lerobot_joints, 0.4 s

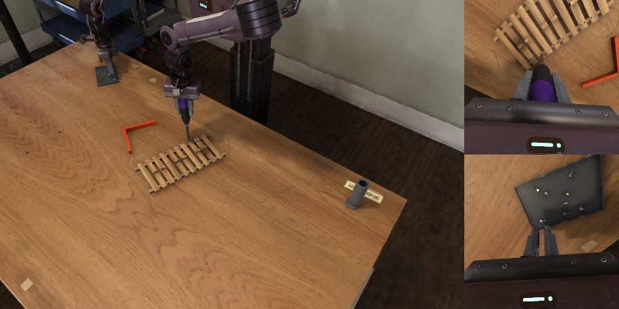R joints 51 98 -91 107 -51 -6 -35, 277 -492 58, 0 1 -100, -74 -67 -1, 8. L joints 107 21 -118 117 -64 5 33, 377 59 178, 0 0 -100, 50 -86 0, 31. Torso joints 771. Base. Camera 994 727 964, -53 -40 -75, -61 79 1
{"right_j1.pos": 51.5, "right_j2.pos": 97.6, "right_j3.pos": -91.0, "right_j4.pos": 106.8, "right_j5.pos": -50.7, "right_j6.pos": -5.5, "right_j7.pos": -35.4, "right_grip.pos": 7, "left_j1.pos": 107.2, "left_j2.pos": 21.3, "left_j3.pos": -118.2, "left_j4.pos": 116.5, "left_j5.pos": -63.6, "left_j6.pos": 4.6, "left_j7.pos": 32.8, "left_grip.pos": 28, "t1.pos": 771.1, "forward.pos": 0.0, "left.pos": 0.0, "turn_left.pos": 0.0}

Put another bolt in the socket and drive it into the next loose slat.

{"right_j1.pos": 48.1, "right_j2.pos": 97.9, "right_j3.pos": -87.2, "right_j4.pos": 106.7, "right_j5.pos": -52.6, "right_j6.pos": -6.0, "right_j7.pos": -76.9, "right_grip.pos": 8, "left_j1.pos": 107.1, "left_j2.pos": 21.2, "left_j3.pos": -118.3, "left_j4.pos": 116.4, "left_j5.pos": -63.6, "left_j6.pos": 4.4, "left_j7.pos": 32.8, "left_grip.pos": 0, "t1.pos": 771.1, "forward.pos": 0.0, "left.pos": 0.2, "turn_left.pos": 0.0}
